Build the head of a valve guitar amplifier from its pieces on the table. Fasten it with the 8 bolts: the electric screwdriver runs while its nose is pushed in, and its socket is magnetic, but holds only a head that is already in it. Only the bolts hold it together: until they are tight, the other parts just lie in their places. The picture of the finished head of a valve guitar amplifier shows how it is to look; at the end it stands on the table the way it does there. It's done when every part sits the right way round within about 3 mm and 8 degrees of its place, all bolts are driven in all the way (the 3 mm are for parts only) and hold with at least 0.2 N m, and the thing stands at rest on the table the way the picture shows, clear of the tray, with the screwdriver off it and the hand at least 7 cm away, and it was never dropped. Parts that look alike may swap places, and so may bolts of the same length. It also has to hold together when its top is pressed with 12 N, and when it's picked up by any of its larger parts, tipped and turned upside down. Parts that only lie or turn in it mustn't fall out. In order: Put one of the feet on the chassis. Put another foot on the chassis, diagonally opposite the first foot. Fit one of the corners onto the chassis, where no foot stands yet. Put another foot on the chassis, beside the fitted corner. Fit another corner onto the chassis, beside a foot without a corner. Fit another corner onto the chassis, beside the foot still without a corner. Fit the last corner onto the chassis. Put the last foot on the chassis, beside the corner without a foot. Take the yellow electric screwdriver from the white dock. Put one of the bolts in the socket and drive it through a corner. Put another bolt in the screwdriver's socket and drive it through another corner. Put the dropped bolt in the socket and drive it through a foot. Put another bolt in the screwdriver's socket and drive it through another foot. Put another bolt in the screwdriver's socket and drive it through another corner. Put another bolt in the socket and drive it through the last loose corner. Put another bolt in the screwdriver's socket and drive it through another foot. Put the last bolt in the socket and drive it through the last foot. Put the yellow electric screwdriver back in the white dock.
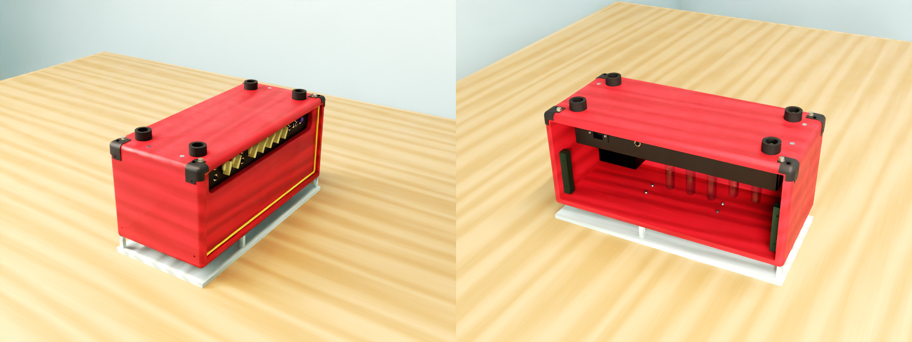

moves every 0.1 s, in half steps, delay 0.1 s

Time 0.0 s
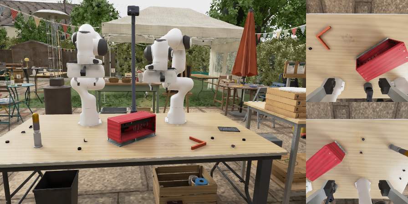C511 R405537548501600500401501485080e373464662 L509543565499600499401499486080e545465678

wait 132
R500504500500500500460
R498516498500500500460
R496532496500498500460
R493550493500494500460
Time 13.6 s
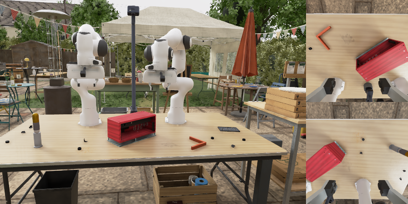C511 R405539548501600500401501484070e373464662 L509543565499600499401499486080e545465678

R489568491500488500469
R487588489500480500500
R485598491500472500500
R485602493500470500500
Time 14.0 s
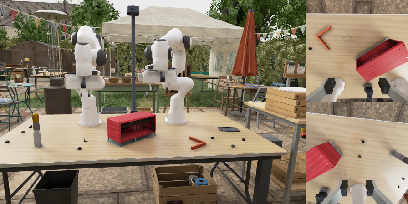C511 R403555546501600501404501473032e374465657 L509543565499600499401499486080e545465678

R483598490498468500500
R481598488498468500500
R479600486498468500500
R481602484498470500500
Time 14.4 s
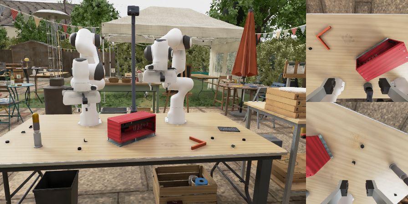C511 R399576544500600501413501451032e376466646 L509543565499600499401499486080e545465678

R483602484498470500500
R485600487498468500500
R487598489500470500500
R487590489500478500500
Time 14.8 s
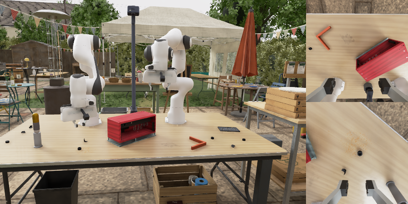C511 R395598541500600501427501432032e378471630 L509543565499600499401499486080e545465678

R489578491498486500500
R492562495
R496546498498498500500
R498528498
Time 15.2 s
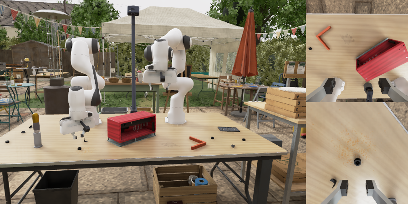C511 R393613539500600501434501425032e379478618 L509543565499600499401499486080e545465678

R500516498
R502508498
hold
R500500498
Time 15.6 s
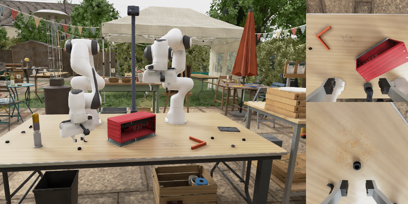C511 R393617539500600500434500425032e380480614 L509543565499600499401499486080e545465678

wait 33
R500502500
R502512500
R502524500
R502538500
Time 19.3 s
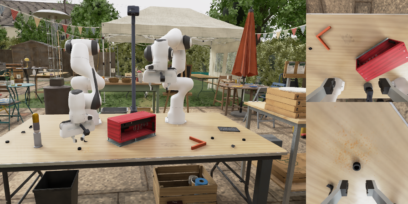C511 R394618538500600500434500425032e380481613 L509543565499600499401499486080e545465678

R500542500
R500538502
R500528502
R502518500
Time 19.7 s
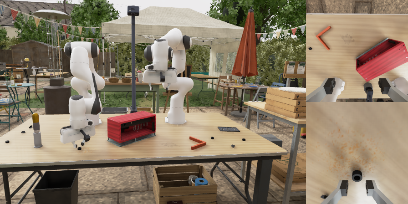C511 R394626539500600501434500425032e381486608 L509543565499600499401499486080e545465678

R502514500
hold
hold
hold
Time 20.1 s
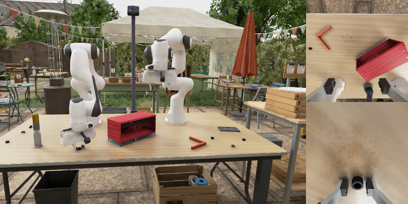C511 R394629539500600500434500425032e381488606 L509543565499600499401499486080e545465678

R500500500500498500497
hold
hold
R500500502500500500497
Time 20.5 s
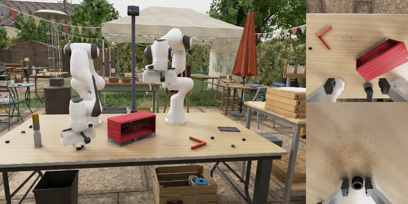C511 R394629539500600500434500425029e381487606 L509543565499600499401499486080e545465678

hold
R500500500500500500497
hold
R500500500500502500497
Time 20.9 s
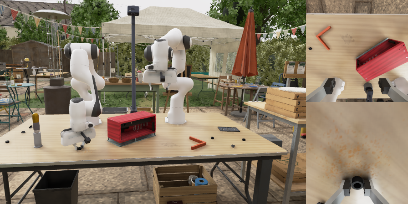C511 R394629539500600500434500425023e381487606 L509543565499600499401499486080e545465678

hold
R500500500500500500497
hold
hold
R500500500500500500497
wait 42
L500500500500500500460
R500492500 L506506503500500500460
R500478498 L516512506500500500460
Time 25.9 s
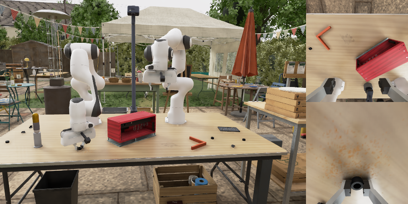C511 R394629539500600500434500425020e381487606 L509543565499600499401499486080e545465678

R506460501 L531522509500500500460
R511444507 L543532512500502500470
R526434521 L559544516500504500500
R541428534500502500500 L574552521500506500500
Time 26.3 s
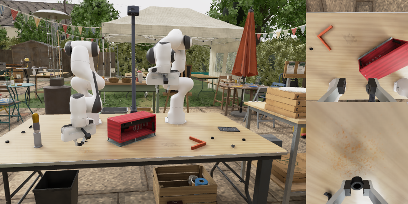C511 R395621539500600500434500425020e381483611 L515548567499600499401499487038e546465680

R554432543 L582556524500506500500
R558436546502502500500 L580556524500508500500
R561440552502502500500 L580554522500510500500
R565440554502504500500 L580556524500510500500
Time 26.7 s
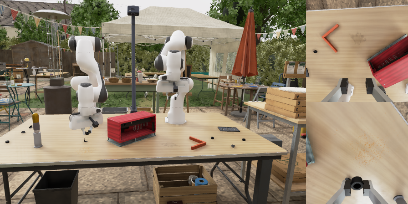C511 R405607548500600500433500426020e382474626 L532560572498600499400498492032e548464683

R567440557 L580558526500510498500
R569440559502502498500 L580556528498510498500
R567440559500502498500 L580554528498508500500
R563442558500502500500 L580554524500508500500
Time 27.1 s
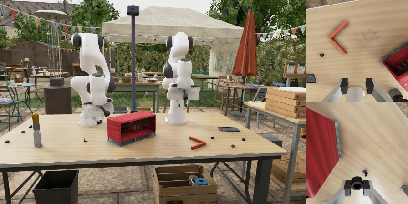C511 R420593560501600500431500428020e381468641 L549572577499600499400499501032e550464683

R561446552502502500500 L580554522500510498500
R560454548 L580554522500510498500
R551474537502500500500 L584554522500510500500
R538498526 L586556522500510500500
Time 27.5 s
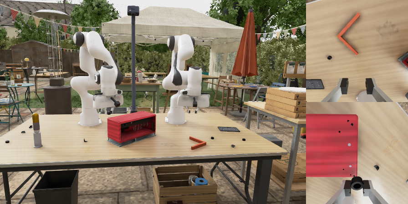C511 R433582572501600500430500429020e380465654 L566584582499600499400499508032e553465678

R521514514 L588556521498508498500
R510516505 L586558520498508498500
R502512500 L582558520500508500500
R498508500 L578558522500508500500
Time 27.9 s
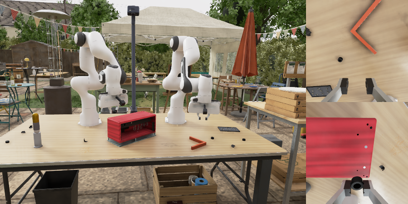C511 R438583575500600500430500429020e381465654 L585596587499600499401499516032e557467669

R498504500 L570558521500506498500
L561558518500504498500
L543552512
L523544508
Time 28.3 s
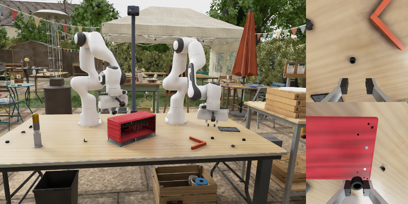C511 R438584575500600501430501429020e381465653 L600608591498600499402499521032e562471657

L508534503
L500524500
L498514498
L498506498
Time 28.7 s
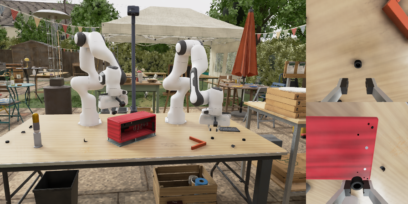C511 R438584575500600501430501429020e381465653 L604616592499600499402499521032e565475650

hold
L498502500
hold
hold
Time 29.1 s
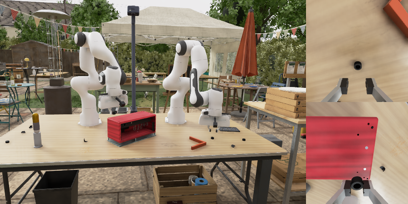C511 R438584575500600501430501429020e381465653 L603617592499600499402499521032e565475649

hold
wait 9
R500502500
R500506500
R500510500
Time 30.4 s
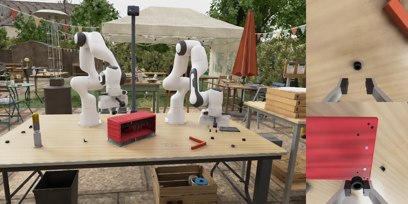C511 R438584575500600501430501429020e381465653 L603617592499600499402499521032e565475649

R498516500
R498522500
R498522502
R500516502
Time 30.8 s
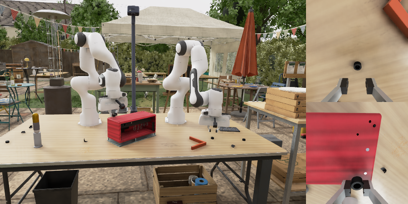C511 R438588575500600501430501429020e382466651 L603617592499600499402499521032e565475649

R500510500
R500508500
R500504498
hold
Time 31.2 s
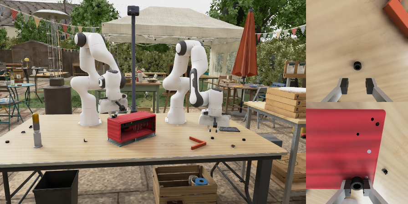C511 R438590575500600501430501429020e383466649 L603617592499600499402499521032e565475649

R498502500500500500497
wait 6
R500502500500500500497
hold
hold
hold
hold
R500502500500500500508
hold
hold
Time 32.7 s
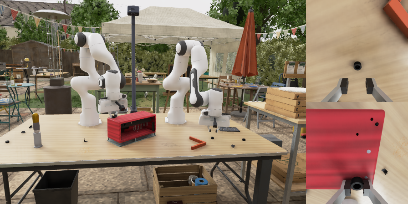C511 R437590575500600500430501429023e383466649 L603617592499600499402499521032e565475649

R500502500
hold
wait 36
L500504500
L500514502
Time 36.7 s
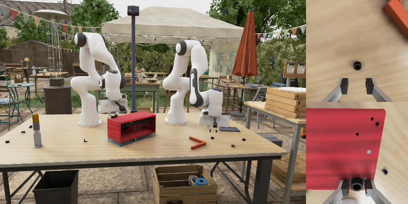C511 R437591575500600500430501429028e383466648 L603617592499600499402499521032e565475649

L500526504
L500536504
L500540504498500500500
L500534502
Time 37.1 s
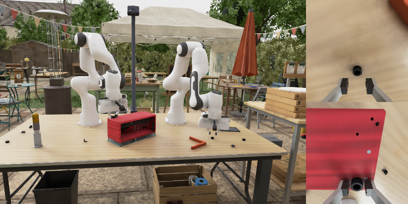C511 R437591575500600500430501429028e383466648 L603623593499600499402499521032e567478645

L500524500
L500516500
L500510500
L500504500
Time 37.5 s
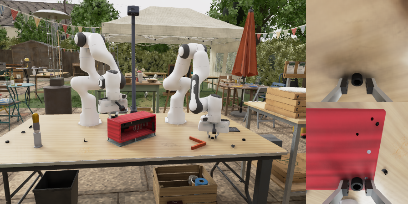C511 R437591575500600500430501429028e383466648 L603628593499600499402499521032e569482641

L500502500
hold
hold
L500500500500500500497
hold
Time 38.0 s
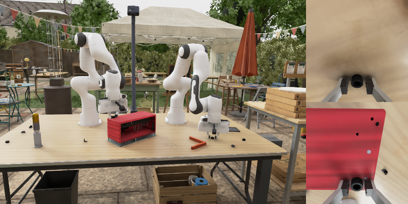C511 R437591575500600500430501429028e383466648 L603629593499600498402499521032e570482640

hold
L500500500500500500497
hold
L500500500500500500497
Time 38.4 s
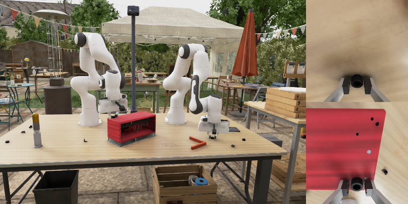C511 R437591575500600500430501429028e383466648 L603629593499600498402499521026e570482640

hold
L500500500500500500497
hold
L500500500500500500497
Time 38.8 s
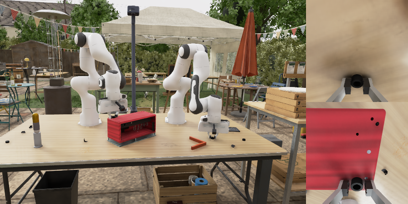C511 R437591575500600500430501429028e383466648 L603628593499600498402499521020e570482640

hold
L500500500500500500497
hold
L500500500500500500497
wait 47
R500496500 L500496500
R500484500 L500486500
R494472499500500500504 L498472498
R480460498 L491456493
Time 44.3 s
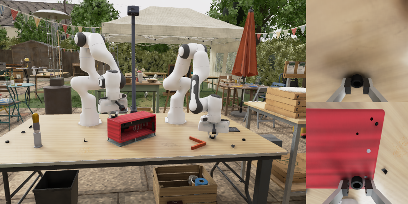C511 R437589575500600500430501429028e383466650 L603627593499600498402499521020e569481641

R458454494 L473448487500498500500
R433458490 L448448479500492500500
R413470486 L426454473502488500500
R405482485500498500500 L412462470502484500500
